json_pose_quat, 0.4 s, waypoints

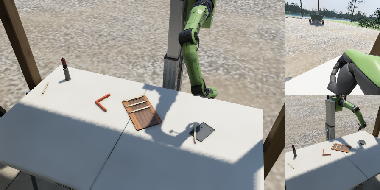R 234 -467 198, -19 43 -88, 81 57 10, 0, tips 18 39 106, 19 52 108, 7 44 68, -10 41 61. Base. Camera 315 -1690 1197, -30 70 -65, 92 39 -1
{"arm": {"position": [0.234, -0.467, 0.198], "rotation": [0.186, -0.435, -0.867, -0.152], "gripper": 0.000, "thumb": [0.018, 0.039, 0.106], "index": [0.019, 0.052, 0.108], "middle": [0.007, 0.044, 0.068], "ring": [-0.010, 0.041, 0.061]}, "base": [0.000, 0.000, 0.000]}

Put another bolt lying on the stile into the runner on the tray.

{"arm": {"position": [0.234, -0.468, 0.198], "rotation": [0.186, -0.436, -0.867, -0.153], "thumb": [0.018, 0.042, 0.104], "index": [0.019, 0.050, 0.107], "ring": [-0.010, 0.041, 0.062]}, "base": [0.000, 0.000, 0.071]}
